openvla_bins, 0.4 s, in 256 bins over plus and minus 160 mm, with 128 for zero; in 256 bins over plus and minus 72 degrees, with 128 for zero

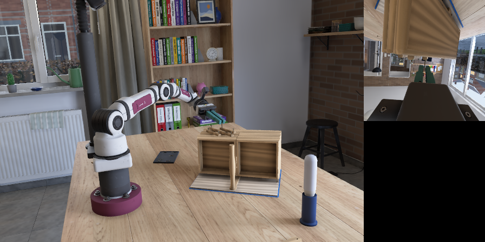R 159 0 1322, 45 42 -79, 89 -14 43, 6. Camera 523, -6 -97 -23

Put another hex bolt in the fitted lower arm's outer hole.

129 129 125 128 128 128 0
